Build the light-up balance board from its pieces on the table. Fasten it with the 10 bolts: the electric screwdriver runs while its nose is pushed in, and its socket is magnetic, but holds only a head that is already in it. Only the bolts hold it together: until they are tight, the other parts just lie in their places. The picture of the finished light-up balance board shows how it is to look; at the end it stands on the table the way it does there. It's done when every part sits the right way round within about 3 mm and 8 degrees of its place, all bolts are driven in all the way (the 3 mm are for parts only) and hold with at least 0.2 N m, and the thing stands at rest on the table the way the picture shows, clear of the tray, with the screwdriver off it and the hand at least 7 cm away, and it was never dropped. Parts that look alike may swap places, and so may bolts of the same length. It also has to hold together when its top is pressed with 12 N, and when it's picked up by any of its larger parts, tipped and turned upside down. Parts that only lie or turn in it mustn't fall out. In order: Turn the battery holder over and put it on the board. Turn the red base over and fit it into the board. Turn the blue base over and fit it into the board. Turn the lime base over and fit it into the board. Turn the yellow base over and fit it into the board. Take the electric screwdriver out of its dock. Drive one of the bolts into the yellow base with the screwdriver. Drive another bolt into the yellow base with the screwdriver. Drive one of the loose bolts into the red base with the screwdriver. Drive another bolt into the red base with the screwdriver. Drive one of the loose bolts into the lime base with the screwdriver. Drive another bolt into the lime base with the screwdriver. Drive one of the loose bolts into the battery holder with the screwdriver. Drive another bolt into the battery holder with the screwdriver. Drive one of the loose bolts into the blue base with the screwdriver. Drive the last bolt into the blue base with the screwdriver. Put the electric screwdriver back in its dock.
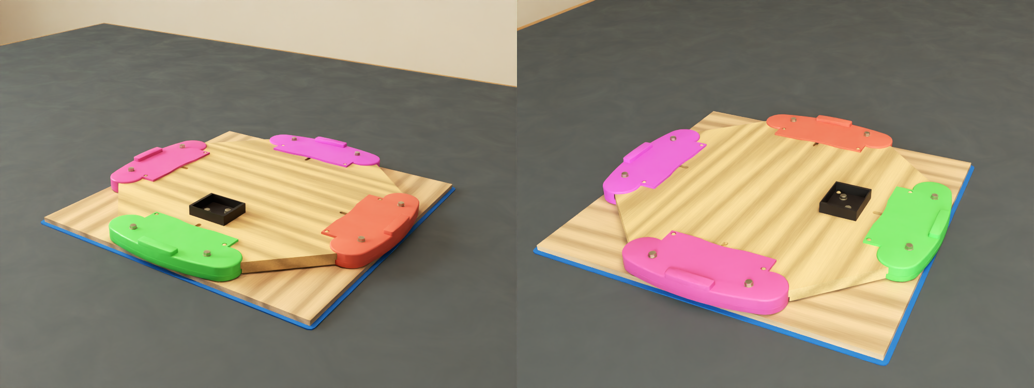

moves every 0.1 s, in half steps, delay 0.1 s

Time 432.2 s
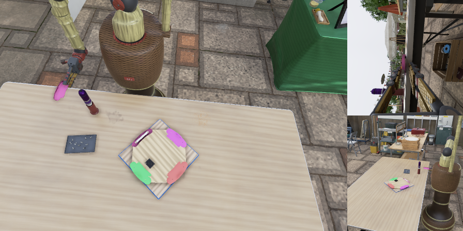C563 R353738419491500400493600501024e371635485

R502498500500500500500
R502498500
hold
hold
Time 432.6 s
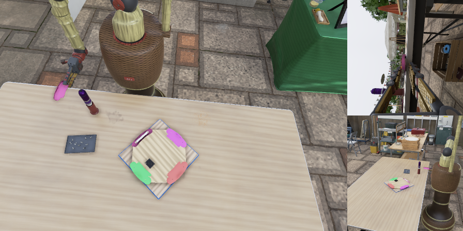C563 R353738419491500400492600501022e371635485

hold
hold
hold
hold
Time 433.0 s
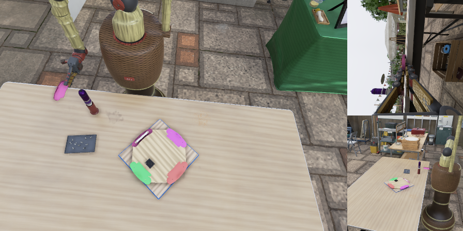C563 R353738420491500400492600501002e371635486

hold
hold
hold
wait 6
R502490500
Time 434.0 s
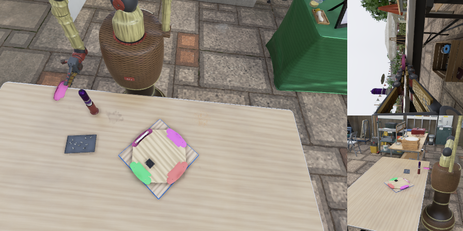C563 R353738420491500400492600501002e371635486

R500484500
R500474500500500508500
R502468500500500516500
R502470500502500524500
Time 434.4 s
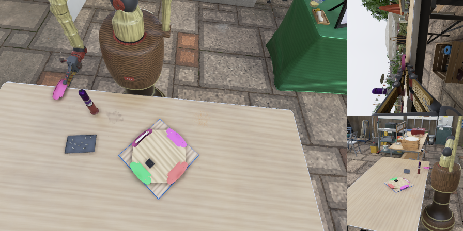C563 R353735420490500400489599501002e371632485

R502476501502498534500
R502484501502498549500
R502494500503500563500
R501498498506500581500e521506493
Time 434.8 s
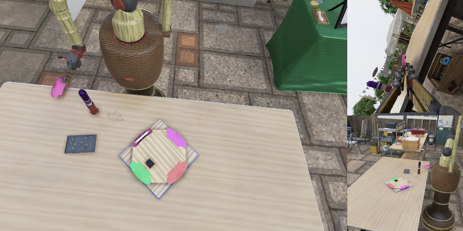C563 R353731420491499400460592503002e372628485

R502498500509500593500
R502496500508500599500
R502496501506500599500
R502498500509500601500
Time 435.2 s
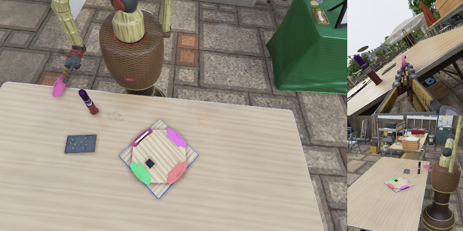C563 R354731419491499400411546508002e377628484

R500498500509502601500
R500498500509500601500e527508491
R502498501508500599500e514508497
R502496500508500599500
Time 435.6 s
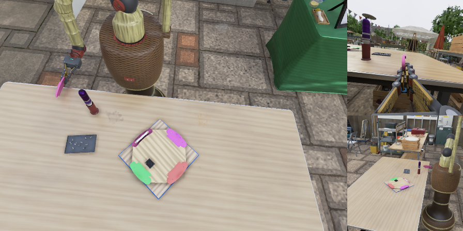C563 R354731419491500400406466508002e382630482

R500496500508500599500e494500501
R502498500506500591500
R502498501505500577500
R502500501504500559500e498508500
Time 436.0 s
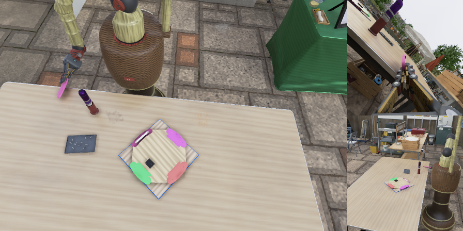C563 R354731419491499400442419506002e382630482

R500504502503500545500e486510503
R502514500501500537500
R502518500499500535500
R502518501499500531500
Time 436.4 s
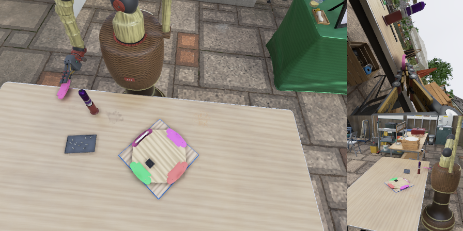C563 R354734420492498400471404504002e381632483

R502518501500500525500
R502510501500500516500
hold
R502496500
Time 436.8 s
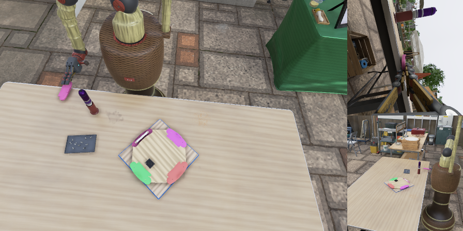C563 R354737420492496400487401505002e382638482

hold
hold
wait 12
R502502500
R501504498
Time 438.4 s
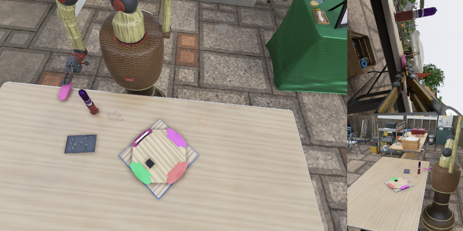C563 R354737420492496400487401505002e382638482

R501506498
R502504500500500500518
R502500500
hold
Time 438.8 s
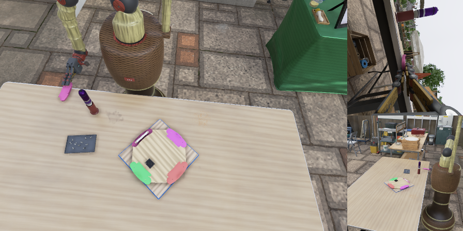C563 R354739419492496400487401505002e382639482

hold
hold
hold
hold
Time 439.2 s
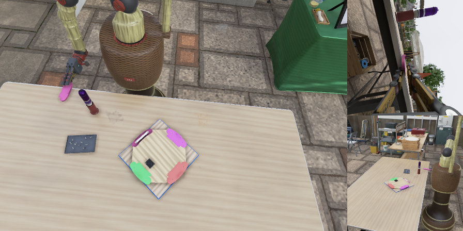C563 R354739419492496400487401505017e382639482

hold
hold
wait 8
R500498502
R502498508
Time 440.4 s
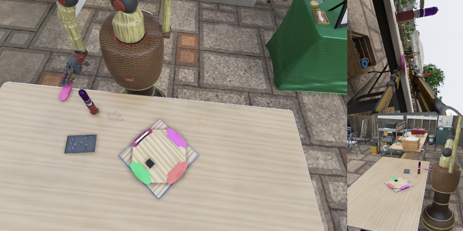C563 R354739419492496400487401505024e382639482

R502498516
R505496530
R507496544
R506490550
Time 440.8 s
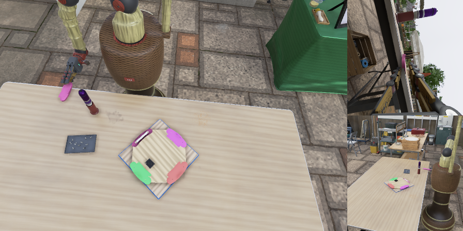C563 R354739423492496400487401505024e382639485

R504482549502498500503
R504474534504494501500
R504470517507490502500
R506470499511484501500
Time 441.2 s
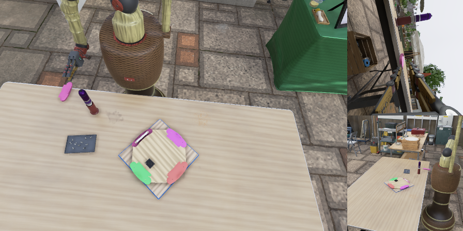C563 R355736433493498400487401503024e384636491

R505472488515478502503
R506476484519472503494
R504480484522470505500
R504482483522470507500
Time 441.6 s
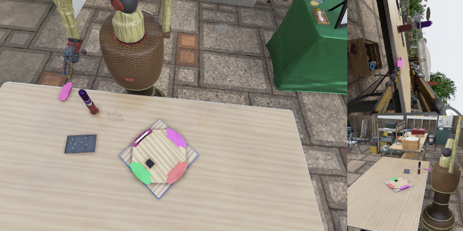C563 R356731431508508401489401491027e382626488

R506482482520470507505
R506484482520470507500
R506486482521470509500
R506488482521472511500
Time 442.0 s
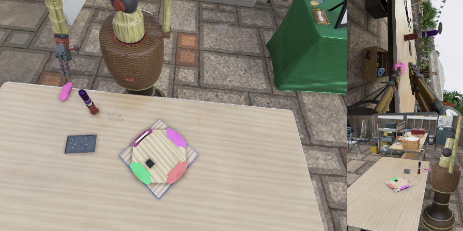C563 R357728428528524407498404474022e380616481

R504488484521472511500
R504488484522472513500
R504488484520472514500e508466457
R506490484518474514500
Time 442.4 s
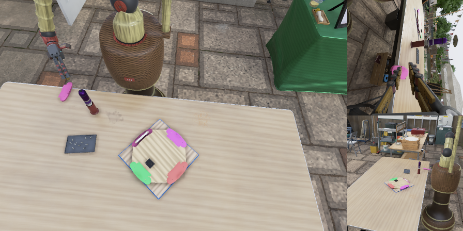C563 R358725424545544422515410458022e380604470

R505490486518474516500
R503488487518472516500
R503490487519472518500
R503492487517474518500
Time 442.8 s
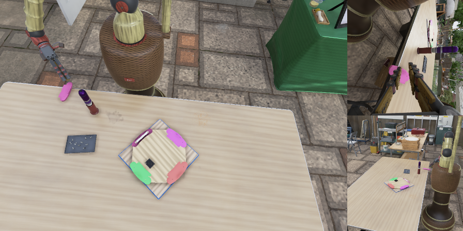C563 R358724421552557436531418452022e382599463

R505490486515474519500
R505492486515474519500
R503494487516474521500
R503494487514474523500
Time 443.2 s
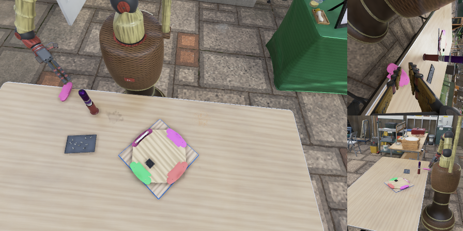C563 R359723417554571454551429451022e386592455

R504494484512474524500
R504494484512476522500
R504496484510476522500
R502496485510474524500
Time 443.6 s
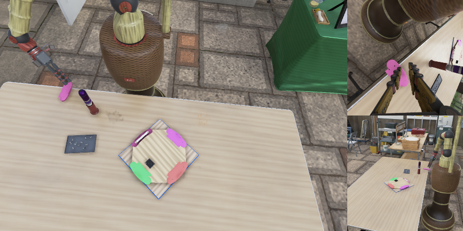C563 R359723414547584473572446457022e394584446

R503496487508474525500e524468471
R503498487506474525500
R501498485506476525500
R505502486506476525500
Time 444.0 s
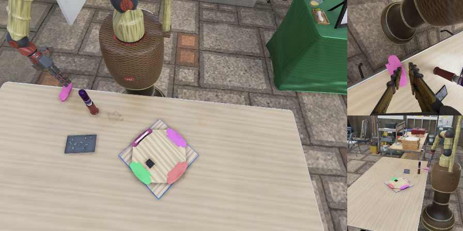C563 R359722411536592485586461468022e398579442

R502496483505474528500e532474480
R504502484502476524500e519474479
R503508487501480520500
R504518493502486516500
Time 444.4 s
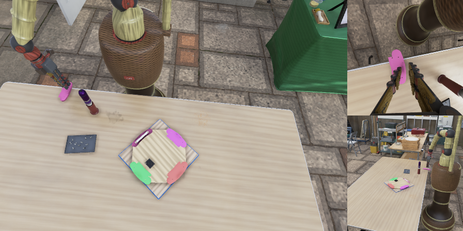C563 R360724407519598494597480485022e405573437

R503518495501490512500
R506516499500494506500
R504512501
R502506501
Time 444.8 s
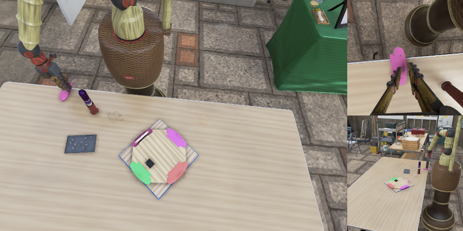C563 R360728406513599496599487491022e406575436

hold
hold
hold
hold
hold
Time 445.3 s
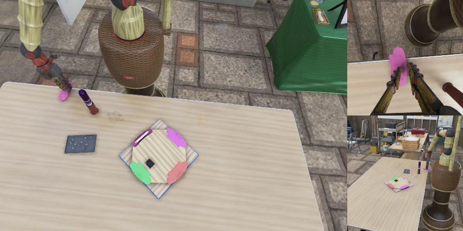C563 R360729406513599496599487491022e406575436

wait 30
R502500501500500502500
R504506501499498504500e495500495
R504510501
R504510501e485502491
R504510499
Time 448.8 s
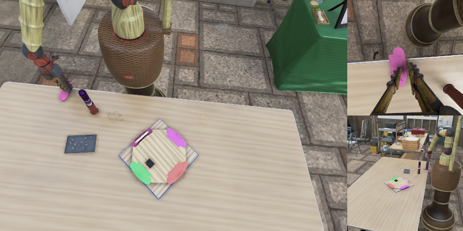C563 R360730405511599496599489492022e405575435

R504506499e485498489
hold
R504502501
hold
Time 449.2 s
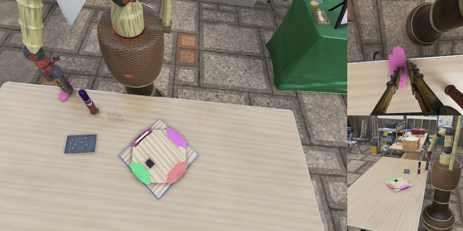C563 R361732405511599496599489492022e403575434

hold
R504500501500500500485
hold
hold
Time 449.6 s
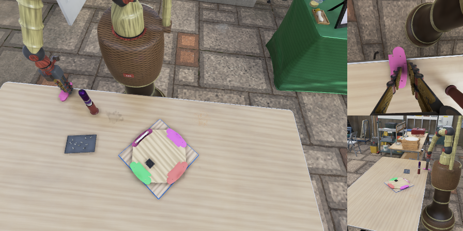C563 R360732405510599496599490492022e403575434

hold
hold
hold
hold
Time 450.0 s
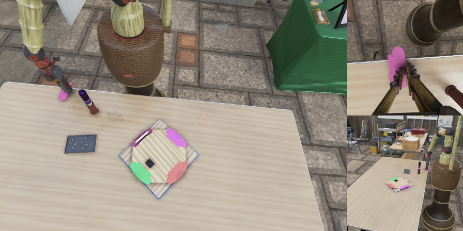C563 R361732405510599496599489492009e403575434

hold
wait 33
R503496503
R503488503e496492499
R504474501e495476497
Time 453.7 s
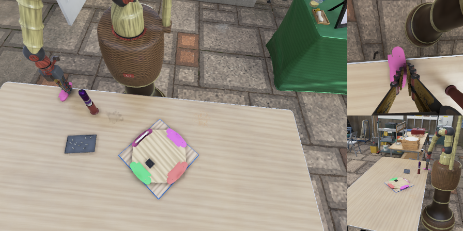C563 R361732405510599496599489492009e403575434

R503456497498498500500
R509442494500494500500
R516428488500490500500
R521412478499484502500
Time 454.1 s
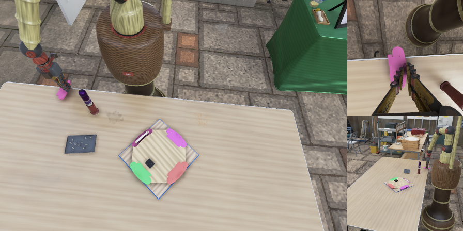C563 R362723404510599496599489495009e407565435

R530406472499476502500
R536406464500472500500
R539408459500470500500
R538410453500468500500
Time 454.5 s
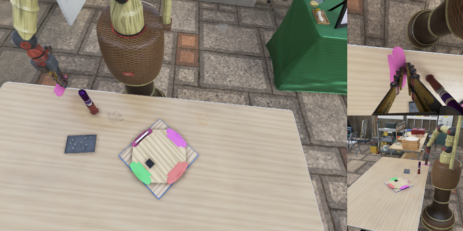C563 R367707399509600497599491509009e415555436

R542412453498466500500
R546414453498464500500e552464510
R551418456498464500500
R551424458500464500500
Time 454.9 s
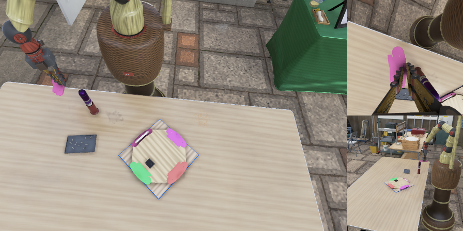C563 R377687387508600498593493536009e430544438

R551430456500464498500
R550438454498464499500
R555444455498464500500
R557450457498464500500
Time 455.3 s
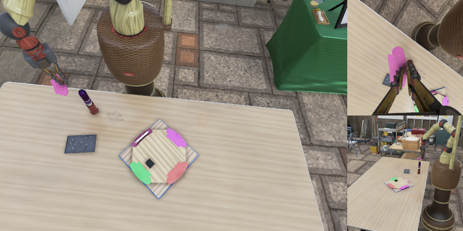C563 R386675379507600500582494556009e436539439

R561454456498464500500e525492502
R564462457498464500500
R564470459498464499500
R562476460498464499500
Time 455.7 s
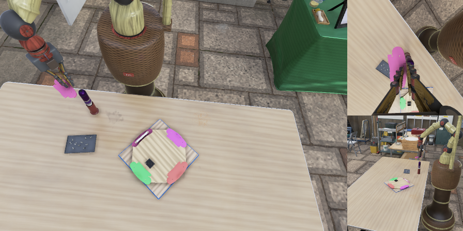C563 R398666369505600501565496576009e442537441

R562482460498462500500
R565490461498462500500
R565496463498464500500
R566504465498464499500
